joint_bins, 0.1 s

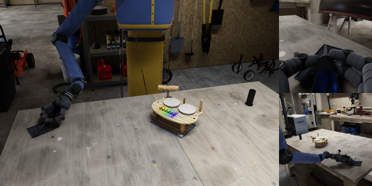R joints 4 47 -46 94 50 -35 135, 760 -531 37, 87 -40 -29, -42 -91 0, 14, tips 0 -21 158, 15 15 159, -15 16 159. Torso joints 867. Base. Camera 1749 16 793, -87 -3 -50, -4 100 0

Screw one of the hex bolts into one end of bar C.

128 128 128 128 128 128 128 1 128 128 128 128 128 128 128 128 128 128 128 128 128
